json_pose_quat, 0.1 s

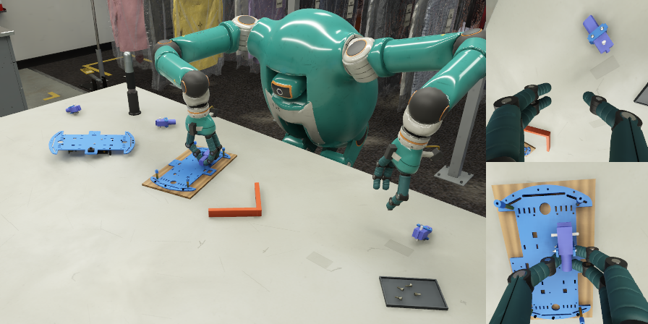R 513 -12 38, -10 -2 -99, -28 96 0, 11, tips 0 -14 145, 12 17 146, -12 12 146. L 432 513 104, -2 -23 -97, 67 72 -18, 48, tips 0 33 145, 12 -32 147, -12 -32 147. Base. Camera 1277 856 651, -64 -60 -48, -68 73 0
{"right": {"position": [0.513, -0.012, 0.038], "rotation": [0.051, 0.141, -0.989, 0.005], "gripper": 0.011, "thumb": [0.000, -0.014, 0.145], "index": [0.012, 0.017, 0.146], "middle": [-0.012, 0.012, 0.146]}, "left": {"position": [0.432, 0.513, 0.104], "rotation": [0.031, 0.359, 0.926, -0.112], "gripper": 0.048, "thumb": [0.000, 0.033, 0.145], "index": [0.012, -0.032, 0.147], "middle": [-0.012, -0.032, 0.147]}, "base": [0.000, 0.000, 0.000]}

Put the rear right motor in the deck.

{"right": {"rotation": [0.051, 0.141, -0.989, 0.006], "gripper": 0.000, "thumb": [0.000, 0.011, 0.132], "index": [0.012, -0.005, 0.137], "middle": [-0.012, -0.009, 0.135]}, "left": {"position": [0.426, 0.540, 0.099], "rotation": [0.014, 0.251, 0.965, -0.079], "index": [0.012, -0.031, 0.147], "middle": [-0.012, -0.031, 0.147]}}
